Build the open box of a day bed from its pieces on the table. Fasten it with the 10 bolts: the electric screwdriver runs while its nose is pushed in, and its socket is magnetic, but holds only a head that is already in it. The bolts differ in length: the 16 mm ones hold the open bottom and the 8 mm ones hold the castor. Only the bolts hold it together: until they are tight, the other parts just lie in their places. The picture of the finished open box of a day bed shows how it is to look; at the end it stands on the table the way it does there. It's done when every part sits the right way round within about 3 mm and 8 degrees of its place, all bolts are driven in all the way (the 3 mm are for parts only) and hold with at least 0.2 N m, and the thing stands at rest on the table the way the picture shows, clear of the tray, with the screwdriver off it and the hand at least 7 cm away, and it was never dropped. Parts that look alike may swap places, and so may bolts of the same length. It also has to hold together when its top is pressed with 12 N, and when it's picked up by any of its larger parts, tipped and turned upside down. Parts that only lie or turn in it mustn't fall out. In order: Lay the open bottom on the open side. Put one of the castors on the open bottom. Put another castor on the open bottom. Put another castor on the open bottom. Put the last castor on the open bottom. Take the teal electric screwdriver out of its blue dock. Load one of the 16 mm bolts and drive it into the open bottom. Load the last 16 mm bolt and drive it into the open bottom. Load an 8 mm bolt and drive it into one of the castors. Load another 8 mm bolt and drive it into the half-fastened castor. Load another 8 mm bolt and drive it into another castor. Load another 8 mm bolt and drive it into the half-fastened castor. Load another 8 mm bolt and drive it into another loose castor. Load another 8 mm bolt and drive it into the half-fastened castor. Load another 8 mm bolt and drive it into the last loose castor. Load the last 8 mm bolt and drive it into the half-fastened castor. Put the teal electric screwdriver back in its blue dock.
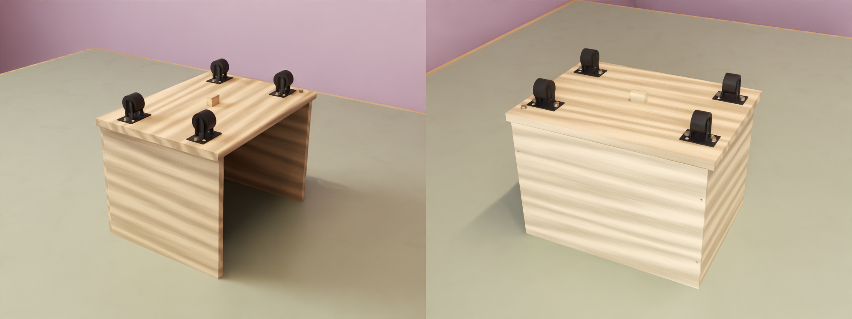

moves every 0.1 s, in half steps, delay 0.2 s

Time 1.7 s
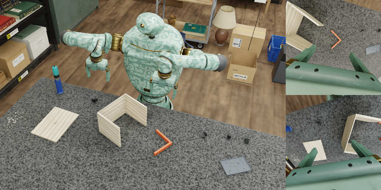C541 R443756577500600500594500467110e395720628 L532748532500600501594500467110e601707550

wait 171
R497502500500506500460
R490508497500514500460
R477518494500528500460 L500498503
R464528492500546500460 L500498503
R454536489500562500460
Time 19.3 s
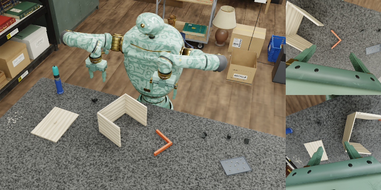C541 R441758576500600500590500457069e394721629 L532748531500600501594500467110e601707550

R446540486500570500488
R443544484499574502500
R443546484499576502500
R443546484499576502500
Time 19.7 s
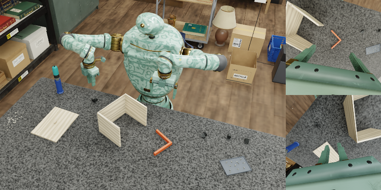C541 R430767573500600500559500419026e391727632 L532748532500600501594500467110e601707550

R441546482500576500500
R441546482500576500500
R443546484499578502500
R444546482499576502500
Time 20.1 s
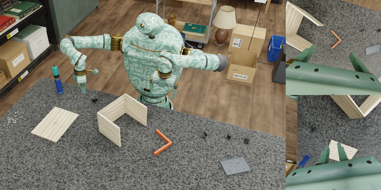C541 R417777569500600501507501400026e390734634 L532748532500600501594500467110e601707550

R446546483499576502500
R443546484499576502500
R443546484499576502500
R440544484499576502500
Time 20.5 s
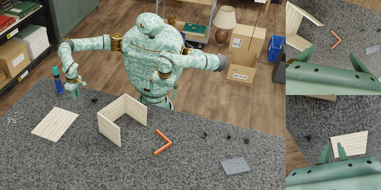C541 R406787566500600501453500412026e389740635 L532748532500600501594500467110e601707550

R442544485499576502500
R443544484499576502500
R444546482499576502500
R445546480499576502500
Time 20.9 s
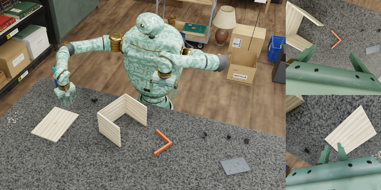C541 R393797562499600501413500451026e389745633 L532748532500600501594500467110e601707550

R445544480497576500500
R445546480497574500500
R448548483499570502500
R457548484499558502500
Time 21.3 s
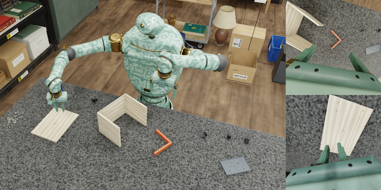C541 R381807558500600501400500505026e391751629 L532748532500600501594500467110e601707550

R469548488499544502500
R481546492499526502500
R489542495499512502500
R494532498
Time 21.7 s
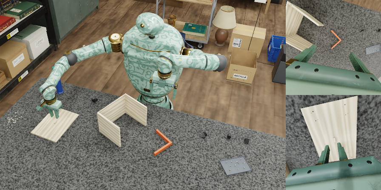C541 R374817555500600501407499538026e394756624 L532748532500600501594500467110e601707550

R500522500
R502512501
hold
hold
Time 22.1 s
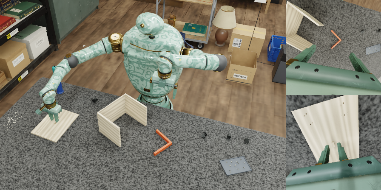C541 R373823555499600501408499539026e394759623 L532748532500600501594500467110e601707550

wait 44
R500502500
R500508500
R500514503
R500518503498500499500
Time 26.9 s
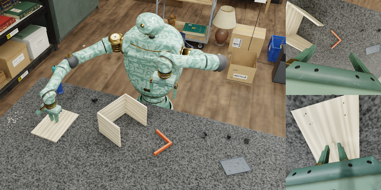C541 R373824555499600501408499539026e395759623 L532748532500600501594500467110e601707550

R500516503
R502510501
R502504501
hold
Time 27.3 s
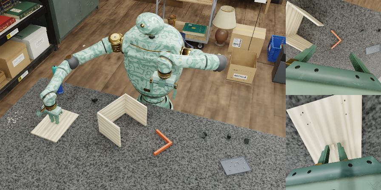C541 R373827555500600500408500539026e395761624 L532748532500600501594500467110e601707550

R499500502500500500474
hold
hold
hold
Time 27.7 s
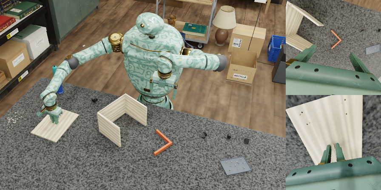C541 R373827555500600500408500539007e395761623 L532748532500600501594500467110e601707550

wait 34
R500498500
R502492501
R502482501
R506464502
R513448502
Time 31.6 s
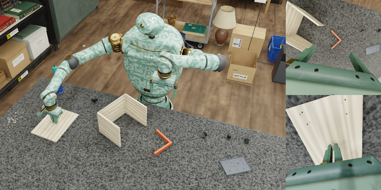C541 R373826556500600500408500539007e395761624 L532748531500600501594500467110e601707550

R526438504500502500500
R543434509500504500500
R563432511501506498500
R577432513500508497500
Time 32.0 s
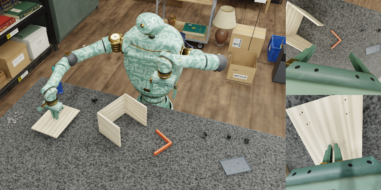C541 R378815556499600500408499540007e392756628 L532748532500600501594500467110e601707550

R581434514501508498500
R586436515501508498500
R587436516501508498500
R587436516501508498500
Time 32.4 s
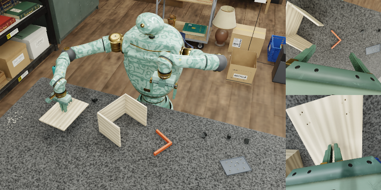C541 R395801559499600500411499545007e390751631 L532748532500600501594500467110e601707550

R590436515500510500500
R592440512498508499500
R595444509500508497500
R596446503501508498500e515490459
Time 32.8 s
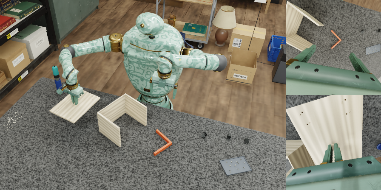C541 R413789562499600499414499551007e390747630 L532748532500600501594500467110e601707550

R601452496501508498500
R603460490501508498500
R603466483500508500500
R604472479500508500500
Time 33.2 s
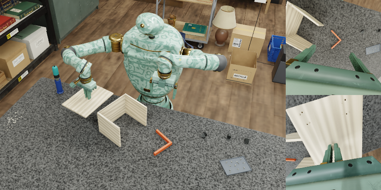C541 R433779562500600500418500557007e395744620 L532748532500600501594500467110e601707550

R603482473500508497500e549488429
R602490468500508497500
R601494466498508499500
R599498465500508500500
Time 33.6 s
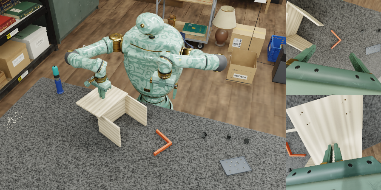C541 R455776556500600500421500562007e405742605 L532748532500600501594500467110e601707550

R589504468498508499500
R579512473498506499500
R557522479498504499500e541506470
R535530486
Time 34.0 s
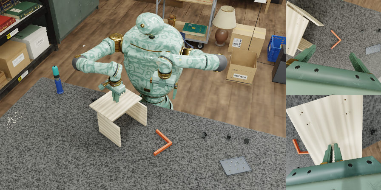C541 R473777549499600500425500566007e418742592 L532748531500600501594500467110e601707550

R516532494
R506530499
R502522501
R502512501
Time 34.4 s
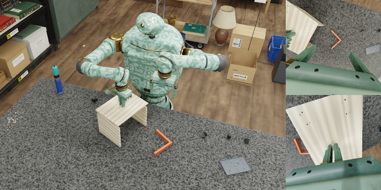C541 R478784547500600500426500567007e422746590 L532748532500600501594500467110e601707550

hold
R499500502
hold
hold
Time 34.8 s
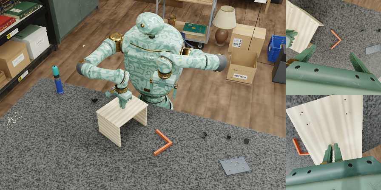C541 R478785547500600500426500567007e422747590 L532748532500600501594500467110e601707550

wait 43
R502498501
R502500501
R502502501
R502502504
R502504504
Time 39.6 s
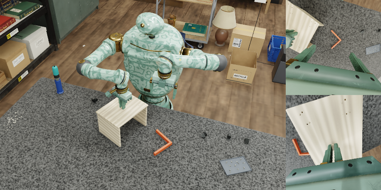C541 R478786547500600500426500567007e422747590 L532748532500600501594500467110e601707550

R500504503
hold
R500500500
hold
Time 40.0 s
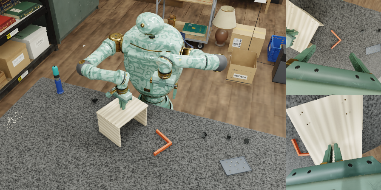C541 R479787548500600499426500567007e422748590 L532748532500600501594500467110e601707550

hold
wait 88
R502502501498500499518 L502500501500500500460
L512506501503500500460
R500500500 L524514500504500498460
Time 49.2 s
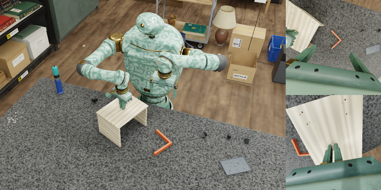C541 R479787547500600499426500567015e422748590 L532748532500600501594500467106e601707550

R500492500 L546526501508502496469
R499482502 L565538502512502494500
R498470503 L582548502517502493500
R494460505 L590552501517502493500e560518523
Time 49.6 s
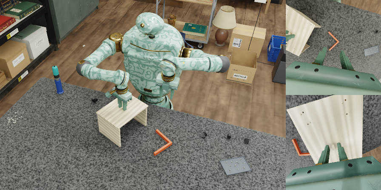C541 R478786547500600499426501567025e421748590 L541754532503600506594500466044e608711550

R479458512 L595556502519502491500e557504531
R462458522 L593554501519502491500e551506529
R441462534 L595554502519502491500
R426470541 L595554502519502491500e545528520
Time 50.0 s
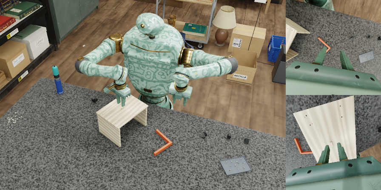C541 R474778550500600499426501567025e418742593 L561765532508598520593500464044e620714556

R416476545503500500500 L596556500519502491500
R412480547 L594556499519502491500
R412482547502500501500 L594556499519502491500
R412482547 L594554499518502488500
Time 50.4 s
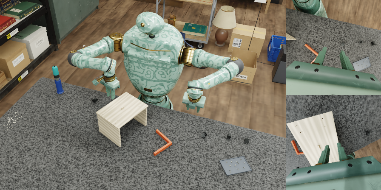C541 R457772559501600499426501567025e405739605 L581777532513594533593500463044e629722560

R413480549 L594552499517502490500
R412480547 L594552499519502491500
R412480547 L596554497519502491500
R413482546 L594554496517502490500
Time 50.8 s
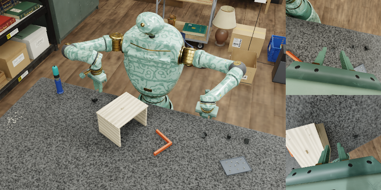C541 R439768568501600499426501567025e394736622 L601789532519587545592500462044e635729563

R420482543 L593554498517502490500
R429484540 L593552498519502491500
R446488530 L591554497517502493500
R464492519 L584556496516504492500
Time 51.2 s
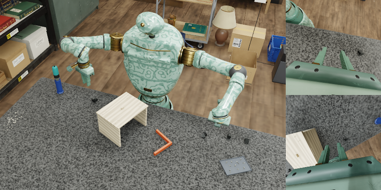C541 R424765576501600499426501567025e390734635 L618799532523580555592500461044e636733563

R481496509 L568558497513504492500
R492498504 L551556497509502494500
L533550499
L517542497
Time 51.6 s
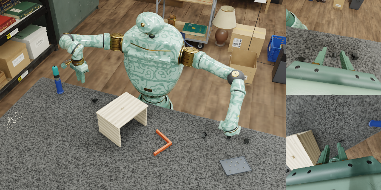C541 R417764580500600500426501567025e388733642 L635812532528571565592501460044e633742560

L507532497e500524497
L501520498
L500510500
hold
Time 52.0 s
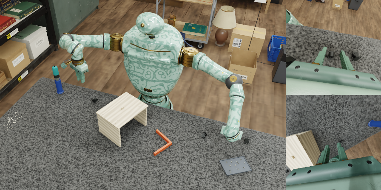C541 R417764580500600500426500567025e388734642 L638820532529571565591500460044e632747559

hold
hold
hold
R502500501
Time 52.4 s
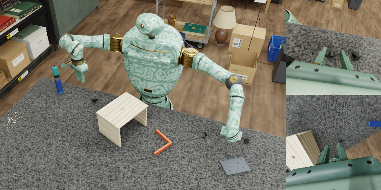C541 R417764580500600500426500567025e388734642 L637820531528571564591500460044e632747559

hold
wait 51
L499502502
L499506502500498500500
L500510500
